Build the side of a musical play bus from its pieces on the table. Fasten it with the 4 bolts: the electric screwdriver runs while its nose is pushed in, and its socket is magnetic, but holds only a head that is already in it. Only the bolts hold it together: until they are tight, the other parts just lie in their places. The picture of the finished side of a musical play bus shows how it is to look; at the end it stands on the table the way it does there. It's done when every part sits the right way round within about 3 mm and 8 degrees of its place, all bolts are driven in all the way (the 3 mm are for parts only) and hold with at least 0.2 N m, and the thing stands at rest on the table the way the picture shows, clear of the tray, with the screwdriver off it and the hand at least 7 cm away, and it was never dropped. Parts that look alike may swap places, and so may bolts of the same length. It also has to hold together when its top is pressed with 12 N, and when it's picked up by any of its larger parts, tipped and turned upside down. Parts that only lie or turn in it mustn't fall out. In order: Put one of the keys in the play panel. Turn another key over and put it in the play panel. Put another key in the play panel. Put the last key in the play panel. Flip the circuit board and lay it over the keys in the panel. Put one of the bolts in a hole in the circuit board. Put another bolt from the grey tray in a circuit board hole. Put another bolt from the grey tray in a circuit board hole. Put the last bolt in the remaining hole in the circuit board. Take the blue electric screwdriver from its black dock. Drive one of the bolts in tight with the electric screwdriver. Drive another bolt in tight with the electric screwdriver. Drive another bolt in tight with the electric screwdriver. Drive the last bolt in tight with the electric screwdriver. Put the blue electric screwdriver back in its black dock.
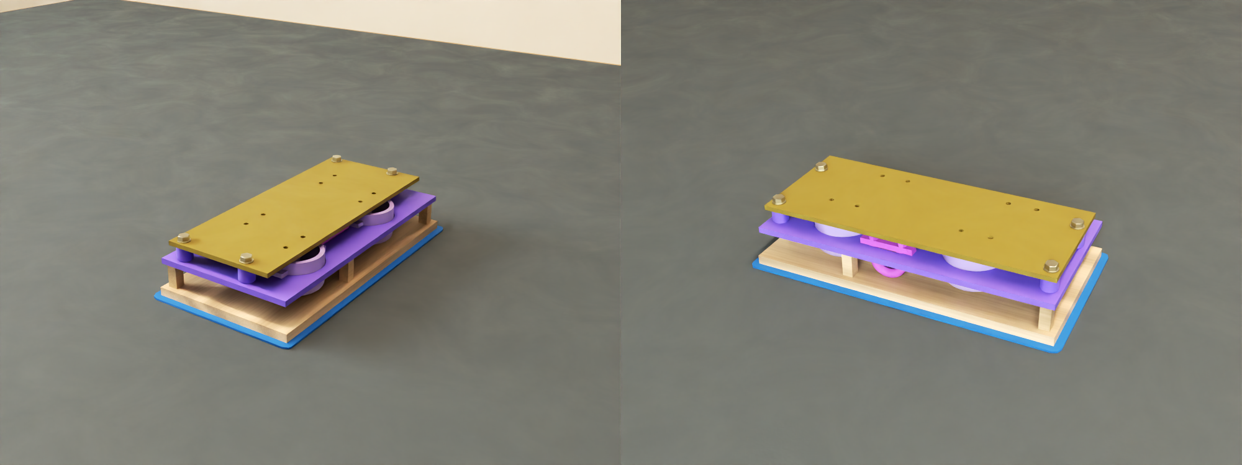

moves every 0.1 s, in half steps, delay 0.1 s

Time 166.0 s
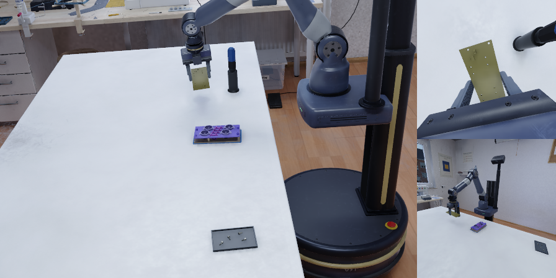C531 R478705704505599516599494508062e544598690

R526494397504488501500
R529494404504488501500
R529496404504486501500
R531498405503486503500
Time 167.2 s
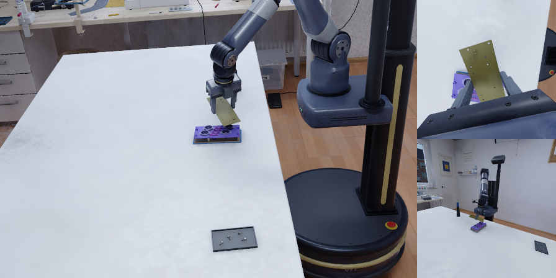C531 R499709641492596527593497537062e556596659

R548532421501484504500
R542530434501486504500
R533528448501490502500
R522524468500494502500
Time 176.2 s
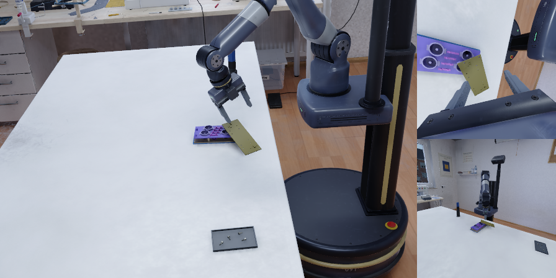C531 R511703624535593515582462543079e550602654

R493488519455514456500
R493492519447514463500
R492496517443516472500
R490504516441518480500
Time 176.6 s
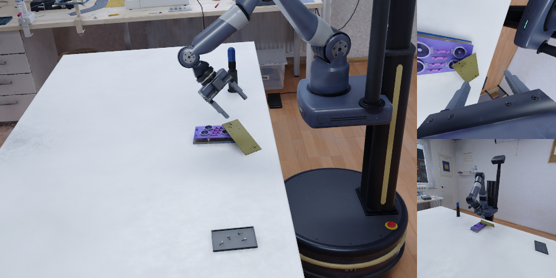C531 R509700629565572475571454553079e538607664

R488514516440520486500
R486528515438522493500
R484538515438524500500
R485544513443526505500
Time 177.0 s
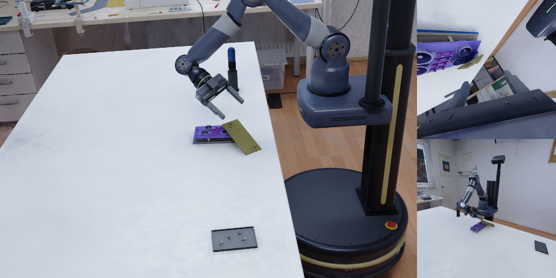C531 R506704632563546438577474558079e529614675

R487544509451524507500
R495538503463518508500
R501532496474512506500
R504522491487506503500
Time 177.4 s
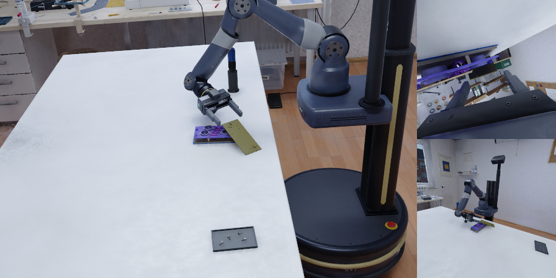C531 R504713633549524416586497550079e520626683

R507514487496504501500
R509508490
R506504493
R503502497
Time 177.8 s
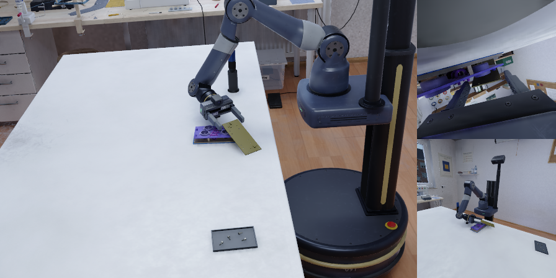C531 R505716631547521414588500548079e518630683

hold
hold
hold
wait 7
R502498500500500500460
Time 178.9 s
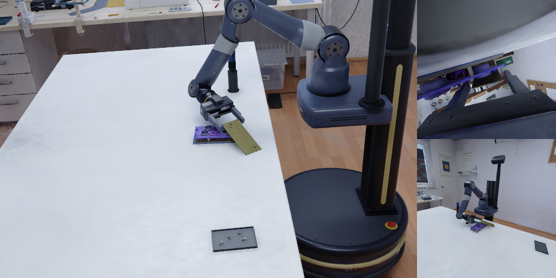C531 R505717630547521414588499548079e518630682

R502498500500500500460
R502498500500500500460
R502498500500500502460
R502498500500500502490
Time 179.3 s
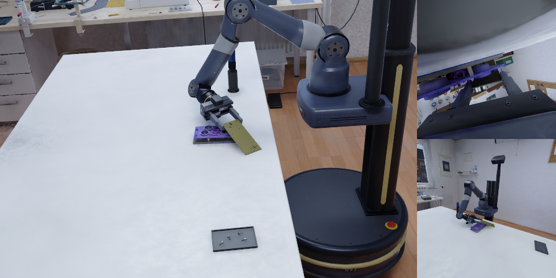C531 R505717630547521414588499548063e518630682

R502498500500500500490
R501500502500500500490
hold
hold
R502498500
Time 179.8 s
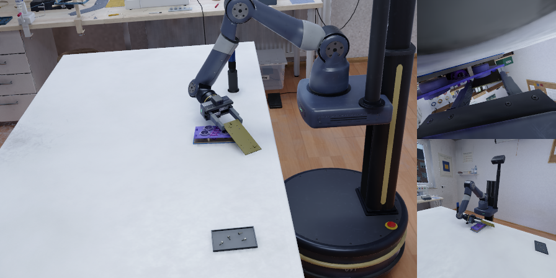C531 R505717630547521414588500548062e518630682

hold
hold
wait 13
R502496500
R502492500
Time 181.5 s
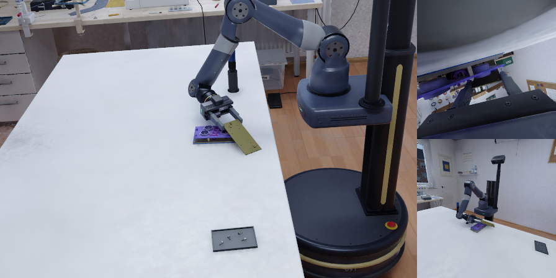C531 R505717630547521414588500548062e518630682

R502488500
R501482502497498505500
R502474500492496515500
R502462500486492532500
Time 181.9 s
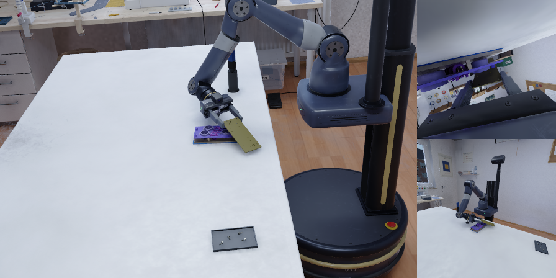C531 R505714630547522415587503549062e519628682

R502452500478486548500
R502444500468480564500
R500440500462476575500
R500448500460476581500
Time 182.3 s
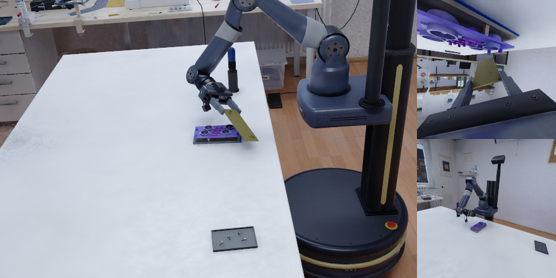C531 R505703630548525416571546554062e524620682

R502460500459474585500
R504474501459472585500
R501486502459470585500
R500494502460470583500
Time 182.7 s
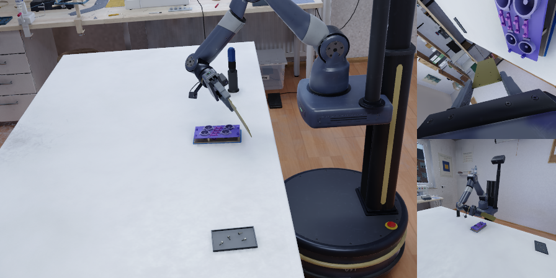C531 R505696630547530417515590541062e530612682

R500496502460468583500
R502502500459468585500
R502508500459466585500
R501520502460466583500
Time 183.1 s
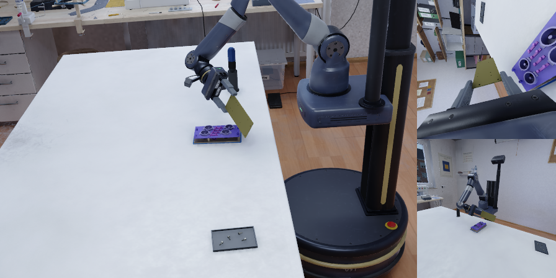C531 R505696630546534418450586508062e531611682

R500532502460464581500
R501544502463464580500
R504554501463464578500
R504554501468468566500
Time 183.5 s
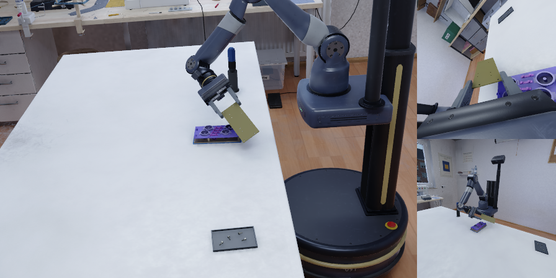C531 R505704630546539420413540470062e529613681

R501548502475476552500
R501536502485484536500
R501524502491492519500
R502514500496498507500
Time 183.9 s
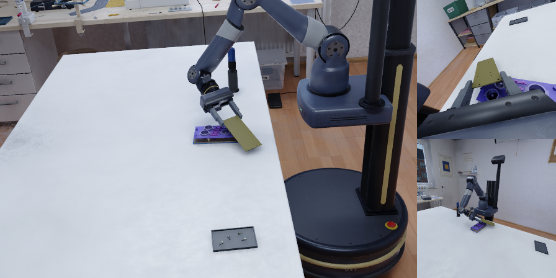C531 R505714630545542421413503452062e525618680

R500508502
hold
R502500500
hold
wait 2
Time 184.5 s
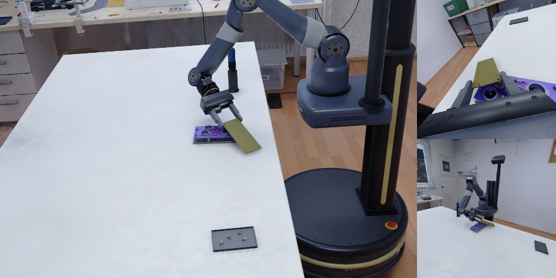C531 R505716630545542421413501451062e524620680

hold
R501502502
R500504502
R500504500
R502502500
hold
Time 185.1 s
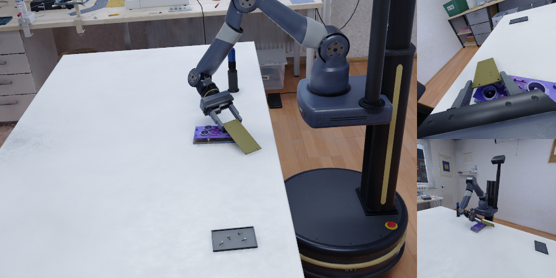C531 R504717630545542421413501451062e524620680

R502500500
hold
R502502500
hold
hold
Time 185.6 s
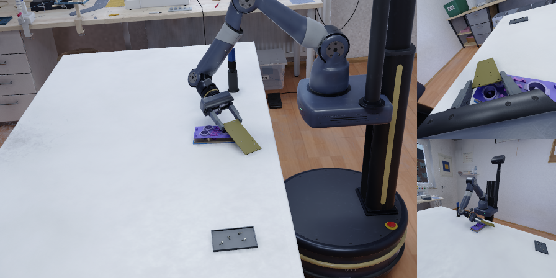C531 R504717630545541421413501451062e523621680

hold
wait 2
R502500500501498502517
hold
hold
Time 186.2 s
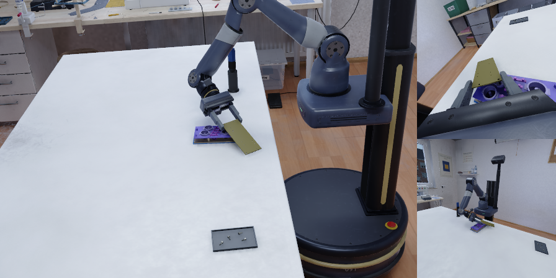C531 R505717630545541421413501451067e523621680

hold
hold
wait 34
R501496502
R499494504
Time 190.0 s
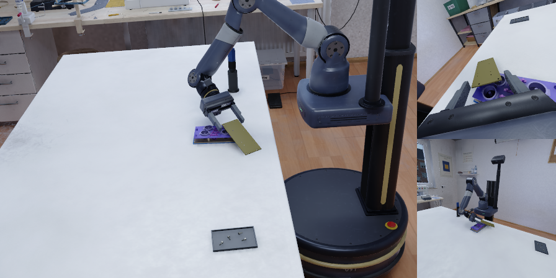C531 R505717630545542421413501451079e523621680

R499488506
R501484506
R503480507507498497500
R503476505513494497500
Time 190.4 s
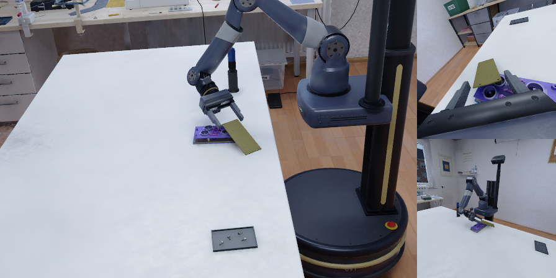C531 R504715631545542421413501451079e524619681

R506470501526490496500
R513468497538486495496
R516466492550482496500
R519470488560480498500
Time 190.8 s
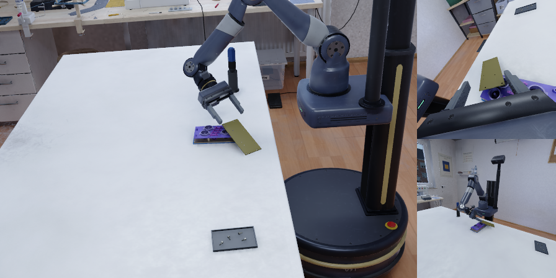C531 R505709631552554433417514446079e530613677

R517476488562480507500
R515484487561482512500
R513492487559486520500
R511498488555488529500
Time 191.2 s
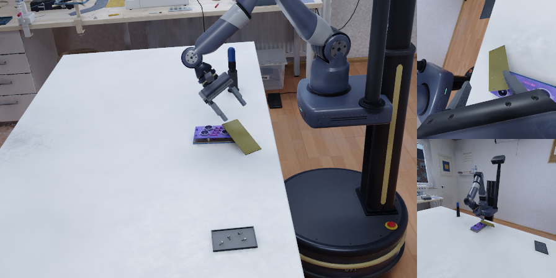C531 R509704628556578472424536447075e539606666

R511502488550490539500
R508508485543490543500
R506516483536490550500
R505524481530490554500
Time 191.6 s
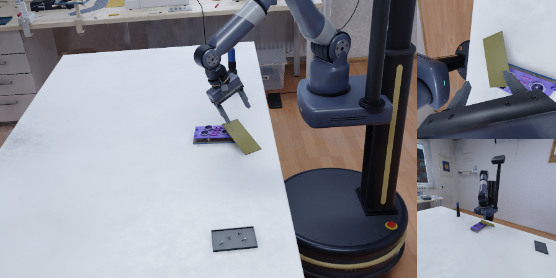C531 R510705625534594509418534454075e550601656

R503528480520492552500
R502532482514492546500
R501524488506494534500
R500516492503496523500
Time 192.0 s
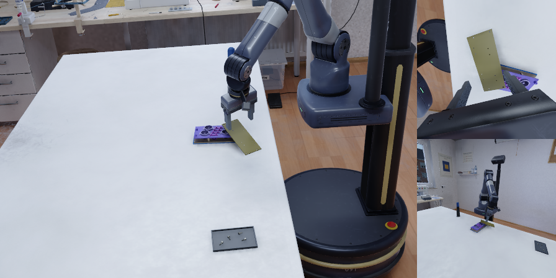C531 R511711621495596527412509453075e559598649

R501508496
R502502500499498504500
hold
R501498502
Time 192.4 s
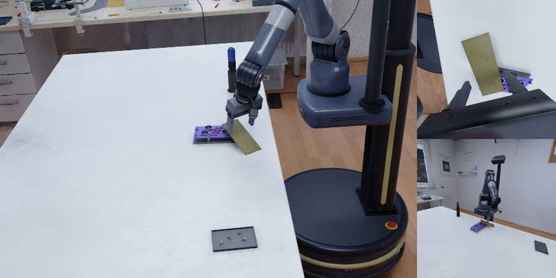C531 R511714619484595528413500451075e561598647

hold
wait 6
R500500502
R500506500
R500514500500502500500
